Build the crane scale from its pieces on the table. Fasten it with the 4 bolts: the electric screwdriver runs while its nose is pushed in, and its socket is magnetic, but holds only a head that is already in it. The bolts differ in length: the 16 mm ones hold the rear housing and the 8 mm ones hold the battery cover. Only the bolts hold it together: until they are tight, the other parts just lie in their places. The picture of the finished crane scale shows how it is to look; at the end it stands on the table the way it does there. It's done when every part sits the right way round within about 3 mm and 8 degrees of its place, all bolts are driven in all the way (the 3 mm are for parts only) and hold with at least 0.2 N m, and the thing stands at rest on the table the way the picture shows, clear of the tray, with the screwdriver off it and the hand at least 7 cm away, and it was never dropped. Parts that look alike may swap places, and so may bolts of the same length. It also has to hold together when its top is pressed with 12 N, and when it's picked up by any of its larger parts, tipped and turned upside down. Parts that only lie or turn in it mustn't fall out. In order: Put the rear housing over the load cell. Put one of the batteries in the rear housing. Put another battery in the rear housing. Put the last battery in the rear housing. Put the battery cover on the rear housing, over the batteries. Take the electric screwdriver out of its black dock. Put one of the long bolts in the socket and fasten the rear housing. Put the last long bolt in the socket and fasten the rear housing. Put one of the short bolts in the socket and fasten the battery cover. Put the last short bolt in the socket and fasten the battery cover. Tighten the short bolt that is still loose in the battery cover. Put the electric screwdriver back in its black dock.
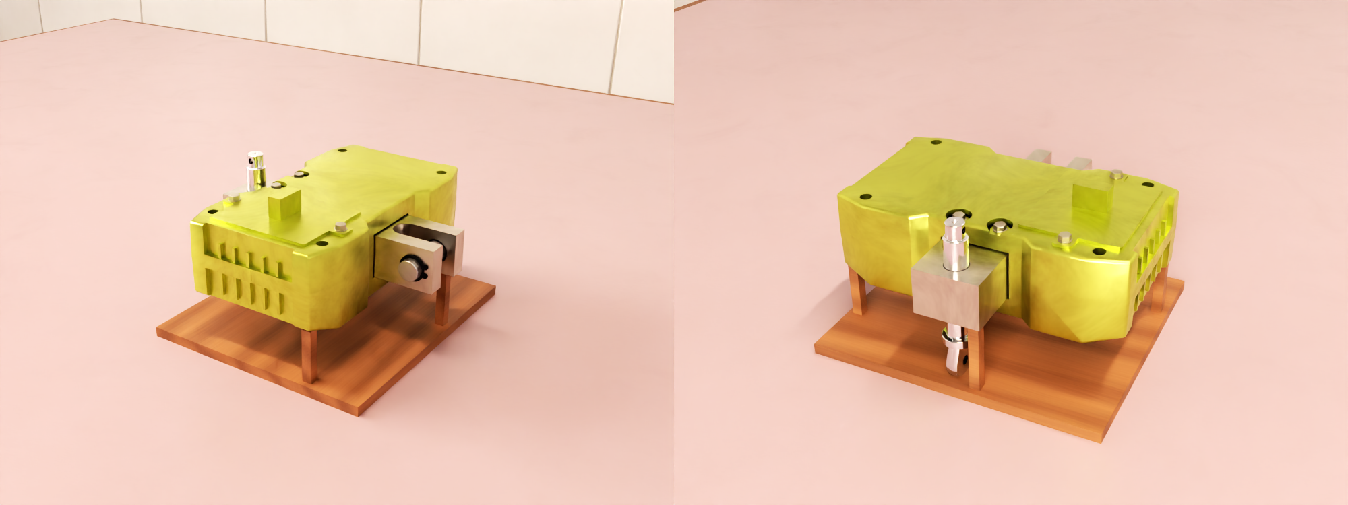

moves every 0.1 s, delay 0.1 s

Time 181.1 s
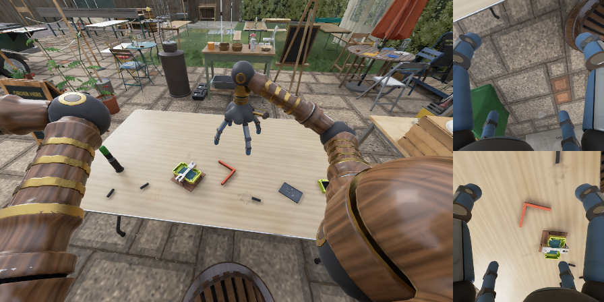C545 R513619392501600500406500465196t500390679i609500679m500609679r391500679e603591359 L326600277500600500593500536196t500610679i610500679m500390679r390500679e414550328 E480546

R500499499 L500500499
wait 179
B501502493
B503505480
B506509465
B509513452
B511516442
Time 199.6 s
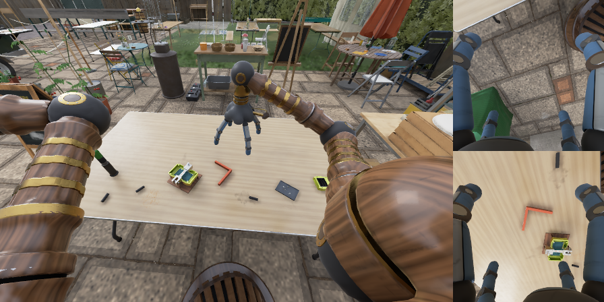C545 R513619392501600500406501465196t500390679i609500679m500609679r391500679e603591360 L326600277500600500593500536196t500610679i610500679m500390679r390500679e414550328 E480546

B512517434
B512518430
B512518429
B512518432
B511516438
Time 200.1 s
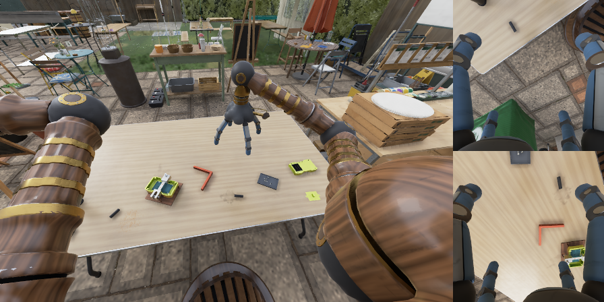C545 R513619392501600500406500465196t500390679i609500679m500609679r391500679e603591359 L327600277500600500593500536196t500610679i610500679m500390679r390500679e414550327 E480546

B509513448
B507510460
B504507474
hold
hold
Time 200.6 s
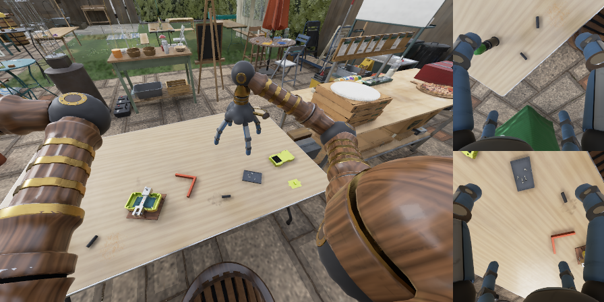C545 R513619391500600500406500465196t500390679i609500679m500609679r391500679e603591359 L327600276500600499593500536196t500610679i610500679m500390679r390500679e414550327 E480546

hold
hold
hold
hold
hold
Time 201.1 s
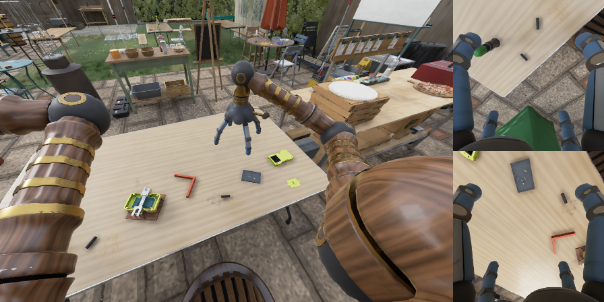C545 R513619392501600500406500465196t500390679i609500679m500609679r391500679e603591359 L326600277500600500593500536196t500610679i610500679m500390679r390500679e414550328 E480546

R500499498 L500499498
hold
hold
hold
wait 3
R500496499 L500497499
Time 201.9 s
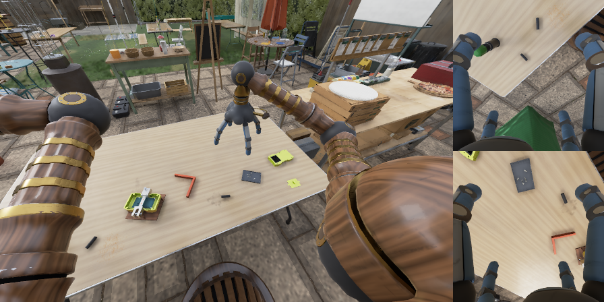C545 R513619392501600500406500465196t500390679i609500679m500609679r391500679e603591359 L326600277500600500593500536196t500610679i610500679m500390679r390500679e414550328 E480546

R500490499e498491501 L500491499e501493500
R500482498e498483501 L500483498e501484501
R500476498e498476500 L500476498e501478501
R500472498e498473501 L500473498e501475501
R500470499e498470501 L500470499e501472501
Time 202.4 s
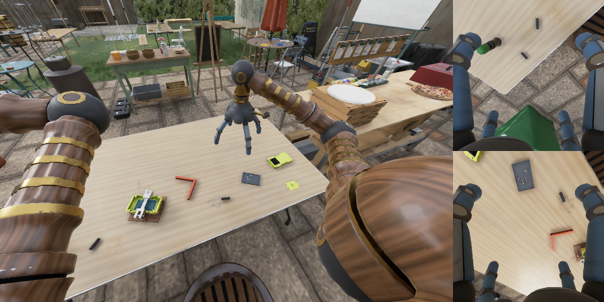C545 R513618391501600500406501465196t500390679i609500679m500609679r391500679e603592359 L327599277500600500593500536196t500610679i610500679m500390679r390500679e414551327 E480546

R500470499e498470500 L500470499e501472501
R500471499e497472499 L500472499e500474502
R500475499e497476499 L500477498e500478502
R499482499e497483498 L500483498e500484502
R499490498 L500490499
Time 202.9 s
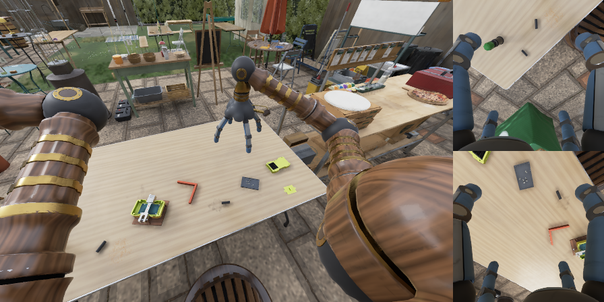C545 R513616392501600500406500465196t500390679i609500679m500609679r391500679e603589360 L327597276500600500593500536196t500610679i610500679m500390679r390500679e414548327 E480546

L500497499
R500499499
hold
hold
hold
hold
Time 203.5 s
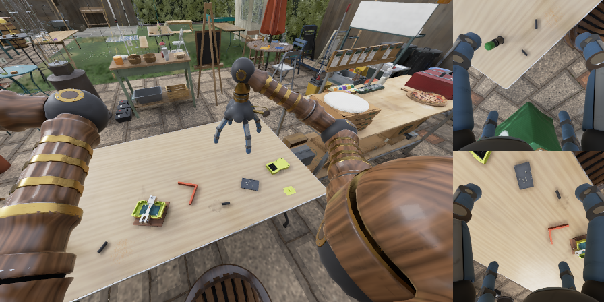C545 R513616391501600500406500465196t500390679i609500679m500609679r391500679e603589360 L327598276500600500593500536196t500610679i610500679m500390679r390500679e414548327 E480546

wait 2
E507500
E529500
E561500
E593500
E615500
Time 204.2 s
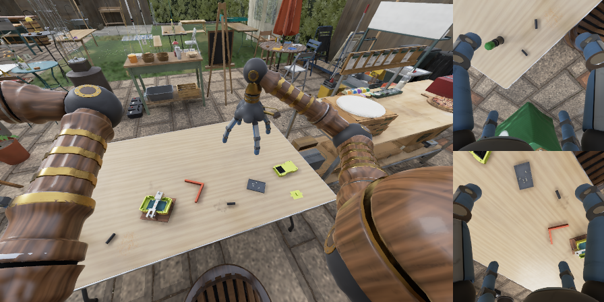C545 R530616389501600500403500475196t500390679i609500679m500609679r391500679e616589348 L332598294500600500597500526196t500610679i610500679m500390679r390500679e424548336 E486546

E620500
E607500
E578500
hold
hold
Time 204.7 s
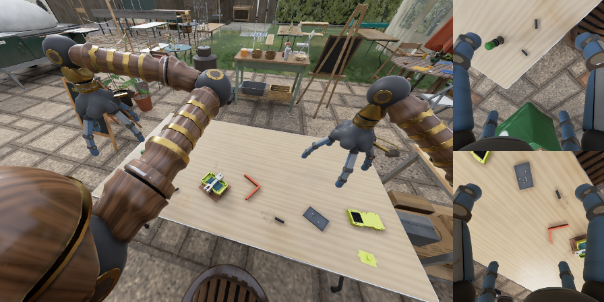C545 R611616347500600499405500532196t500390679i609500679m500609679r391500679e661589266 L394598376500600500595500469196t500610679i610500679m500390679r390500679e494548360 E519546

hold
hold
hold
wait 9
R501502498e501498499
R508509495500502500500t500501500i499500500m500499500r501500500e505494489
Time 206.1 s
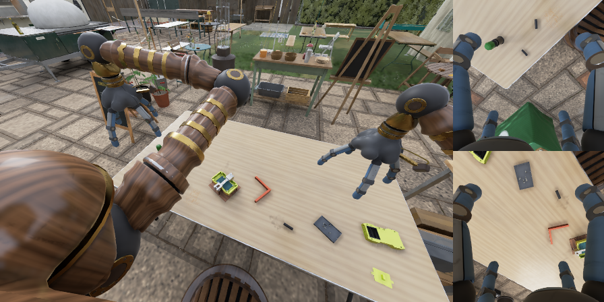C545 R619616340500600499407500538196t500390679i609500679m500609679r391500679e663589255 L404598382500600500593500463196t500610679i610500679m500390679r390500679e503548360 E523546

R517516492500505500500e509488479
R524524489500506500500t500505502i492500503m500492503r508500503e512480469
R528531487501507500500t500511503i484500504m500484504r516500504e513473465
R531533486501508500500t500518504i473500506m500473506r527500506e511476466
R532534486500509500500t500517503i474500504m500474504r526500504e506495471
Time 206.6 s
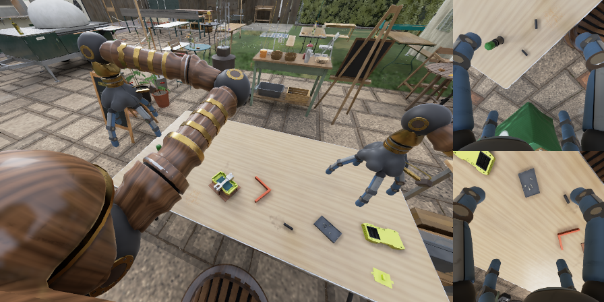C545 R631629335501600499412501547180t500399681i598500682m500598682r402500682e669579242 L404597382500600500593500463196t500610679i610500679m500390679r390500679e502547360 E523546

R534533487501509500500t500520502i470500502m500470502r530500502
R534534487501508500500t500510500i485500499m500485499r515500499
R533534486500508500500t500484495i526500494m500526494r474500494e499519480
R532533487500509500500t500480495i532500494m500532494r468500494
R531534488501509499500
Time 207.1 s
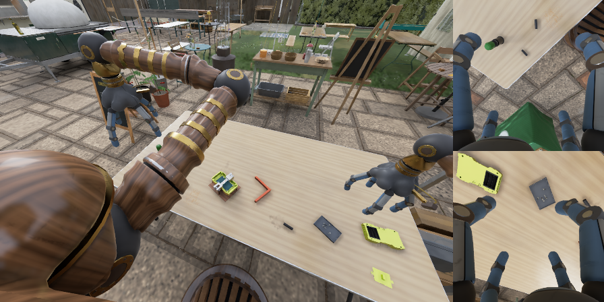C545 R650649328499600499421500561157t500408682i584500683m500584683r416500683e670584227 L404598383500600500593500463196t500610679i610500679m500390679r390500679e502548360 E523546

R531535488500508499500t500498499i507500497m500507497r493500497e497517486
R532534488500508499500i501500499m500501499r499500499
R532533488500508499500t500502500i498500500m500498500r502500500
R532533488501508499500t500502500
R532532487501509499500t500503500i497500500m500497500r503500500e497514492
